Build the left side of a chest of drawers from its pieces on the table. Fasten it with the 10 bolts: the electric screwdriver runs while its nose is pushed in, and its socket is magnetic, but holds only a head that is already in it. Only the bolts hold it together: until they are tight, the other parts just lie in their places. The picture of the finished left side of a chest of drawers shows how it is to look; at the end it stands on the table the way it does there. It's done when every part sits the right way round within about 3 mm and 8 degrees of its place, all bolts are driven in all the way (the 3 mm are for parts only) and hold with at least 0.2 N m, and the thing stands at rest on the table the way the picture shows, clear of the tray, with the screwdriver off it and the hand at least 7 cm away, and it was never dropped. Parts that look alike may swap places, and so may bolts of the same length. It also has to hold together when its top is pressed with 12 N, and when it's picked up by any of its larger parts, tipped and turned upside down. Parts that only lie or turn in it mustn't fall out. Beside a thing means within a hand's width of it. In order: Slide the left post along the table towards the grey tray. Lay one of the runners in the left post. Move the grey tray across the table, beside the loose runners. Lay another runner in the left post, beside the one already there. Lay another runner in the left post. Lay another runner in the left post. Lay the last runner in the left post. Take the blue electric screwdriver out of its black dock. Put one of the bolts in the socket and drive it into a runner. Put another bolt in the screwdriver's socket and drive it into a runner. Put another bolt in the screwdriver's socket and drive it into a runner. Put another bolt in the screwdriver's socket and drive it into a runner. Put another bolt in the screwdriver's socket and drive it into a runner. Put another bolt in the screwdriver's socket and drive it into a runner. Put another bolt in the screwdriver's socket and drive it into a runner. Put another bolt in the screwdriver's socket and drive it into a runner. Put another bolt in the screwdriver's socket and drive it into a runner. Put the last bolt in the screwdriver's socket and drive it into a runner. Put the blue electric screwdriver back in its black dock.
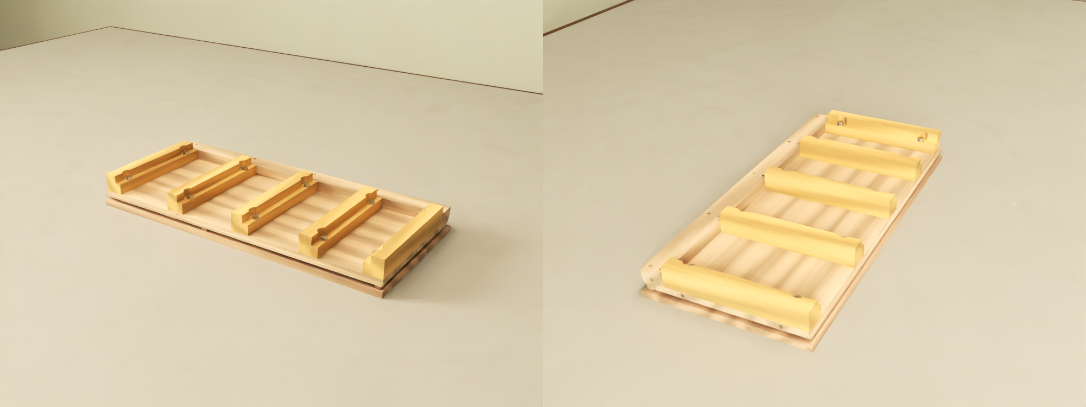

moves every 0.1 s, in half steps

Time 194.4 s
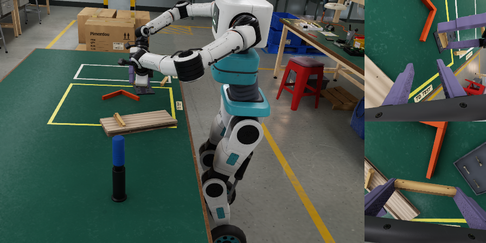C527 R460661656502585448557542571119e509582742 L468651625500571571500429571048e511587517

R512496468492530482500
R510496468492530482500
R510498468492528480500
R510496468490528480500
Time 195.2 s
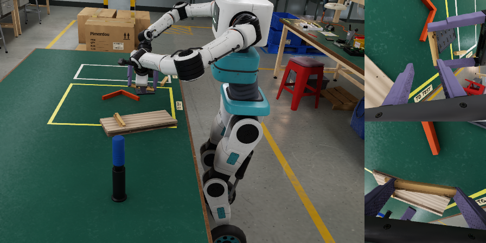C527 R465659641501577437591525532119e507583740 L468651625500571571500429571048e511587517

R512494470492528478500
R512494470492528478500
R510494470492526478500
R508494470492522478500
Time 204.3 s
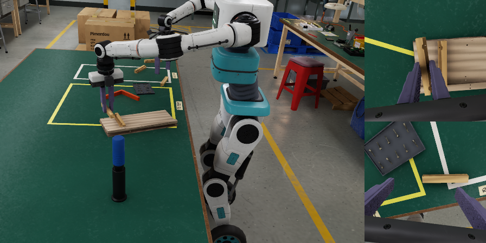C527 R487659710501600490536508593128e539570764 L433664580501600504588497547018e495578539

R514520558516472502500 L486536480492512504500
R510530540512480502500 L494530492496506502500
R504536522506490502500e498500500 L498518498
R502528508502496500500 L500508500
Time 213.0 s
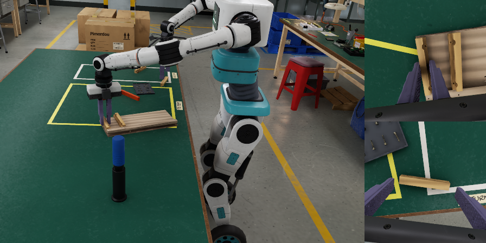C527 R489668719500600500521500598128e541571765 L431677576500600501590500543018e494584543

R500514498
R500524498
R500530498
R500530498
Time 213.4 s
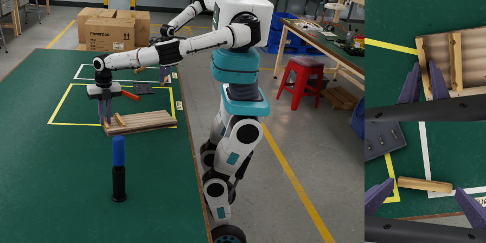C527 R490674719500600500521500598128e539572764 L431677576500600501590500543018e494584543

R500526498
R498524500
R498522500
R498516500
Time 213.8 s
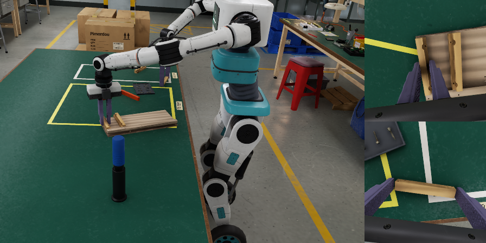C527 R489679719500600500521500598128e537574763 L431677576500600501590500543018e494584543

R498508500
hold
hold
R500500500502500500460
R500500500502500500460
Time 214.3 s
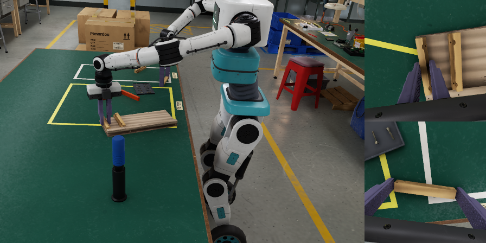C527 R489679719500600500521500598128e536574763 L431677576500600501590500543018e494584543

R500500500500500500460
hold
R500500500500500500490
R498502500500500500490
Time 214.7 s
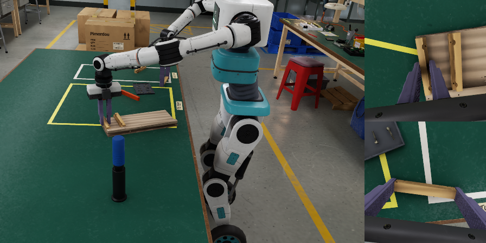C527 R489679719500600500521500598119e536574763 L431677576500600501590500543018e494584543

R498502500500500500490
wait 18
L502510498500500498516
hold
L502510498498500500500
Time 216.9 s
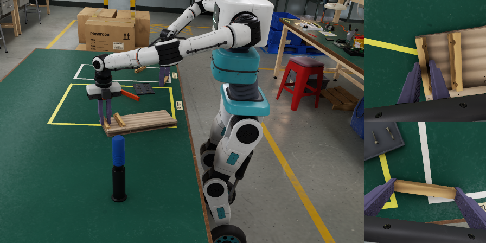C527 R489679719500600500521500598119e536574763 L431677576500600501590499543018e494585543

hold
hold
L498502502
R500496500 L498494502
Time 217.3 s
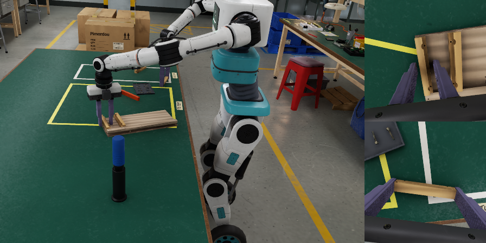C527 R489679719500600500521500598119e536574763 L431678576500600500590499543034e494585543

R500488500 L498482500
R500472498 L500464500502498500500
R498456494498502500500 L504448506504496500500
R492452476494510498500 L514446518508488498503
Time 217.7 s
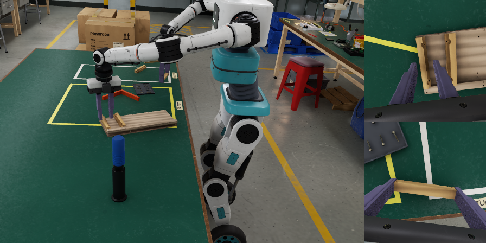C527 R489672718500600499523501597119e539573764 L432669577500600503589499545034e495581540

R490460448488522496500 L528456534514478496500
R486470430484530496500e474492490 L534470546520472496506
R486482426482532494500 L534480548522468494500
R484490428480530494500 L534486546522468494500
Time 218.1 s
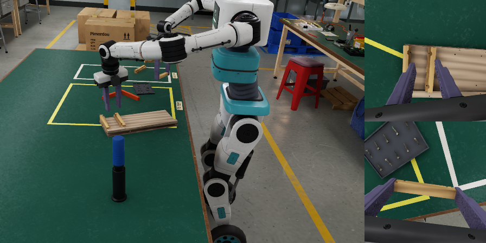C527 R486666703502599487544511589119e534571762 L439662587501598517577488563040e498578533

R484494428482530496500 L534490546522470494500
R484492428482530496500 L534488548522470492504
R484492428482530494500e472502484 L534486548522470490500
R482492430482530492500 L534486548522470490500
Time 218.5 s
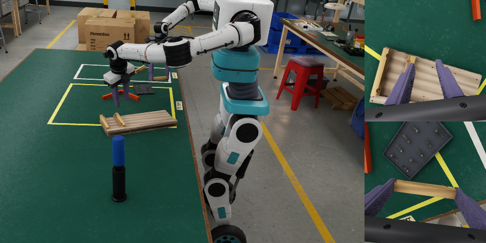C527 R482664687502596473564520574119e528573758 L447659597501594533559473576044e502580527

R482492430482530490500 L532486548522472488500
R482492430482530490500 L534488548522472486504
R482490428482530490500 L534484546522472486500
R484490428482528488500e472508482 L538484546522474486500
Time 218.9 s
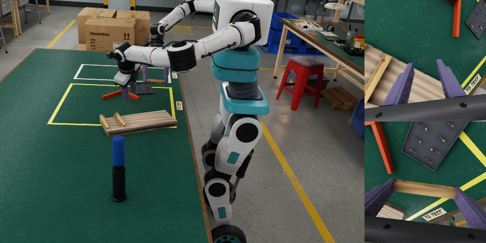C527 R478662671502591460581522554119e521575754 L455656608501587549538455581048e505582523

R484492428482528488500 L538484546522474484500e514508480
R484492428482528486500 L536484546522474482500
R484490428482528486500 L534482548522474482500
R486492428482526484500 L534488546520476482500
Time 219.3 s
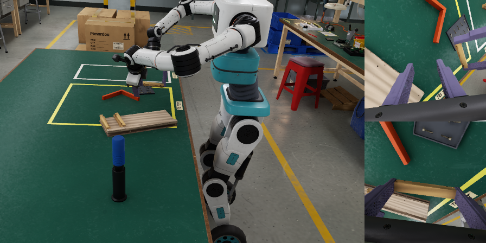C527 R475660655502585447593518533119e515578749 L463653618501578562515438577048e509584519

R486490426482526484500 L530486542520480484500
R486490428482526482500 L524488532516484486500
R482492432482526482500 L518494520510488490500
R482492436482524484500 L510498510506494496500
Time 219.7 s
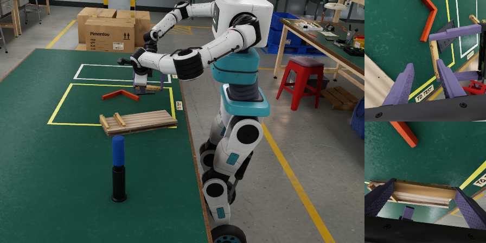C527 R471658639502577436599508512119e509583742 L467650625500571570500430571048e511586518

R486490440482522484500 L504500504502498498500
R488492452486518486500
R490494468492512492500
R496498484496506496500
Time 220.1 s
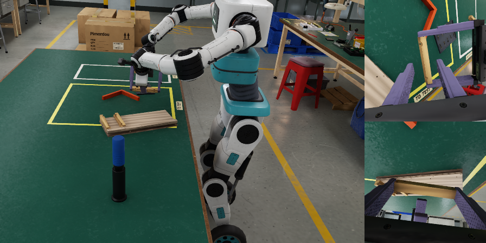C527 R469657630500571429600499500119e506586738 L468650625500571570499430571048e511587518

R498500496
hold
R500500500
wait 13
L500504504
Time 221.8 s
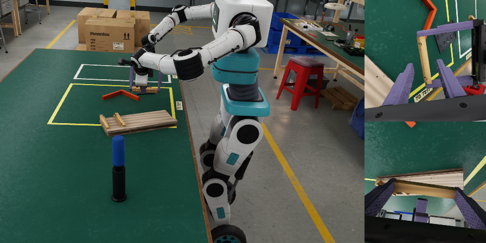C527 R468657630500570429600499500119e506586738 L468651625500571570500430571048e511587518

L500510508
L500518516
L498524522
L500526524
